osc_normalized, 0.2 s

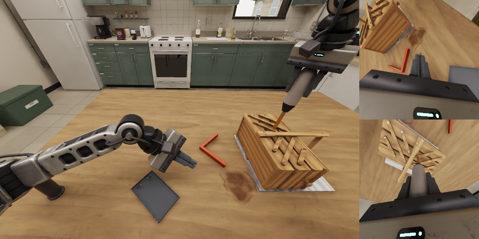R 493 -345 313, 10 -10 -99, 71 71 0, 35. L 356 -29 131, -2 -75 -66, -59 54 -60, 2. Base. Camera 125 2 487, 78 2 -62, 2 -100 0

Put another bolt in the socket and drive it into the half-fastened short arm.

[0.000, 0.000, 0.000, 0.000, 0.000, 0.000, 0.53, 0.091, -0.088, 0.115, -0.242, 0.308, 0.223, 0.99, 0.000, 0.000, 0.000]
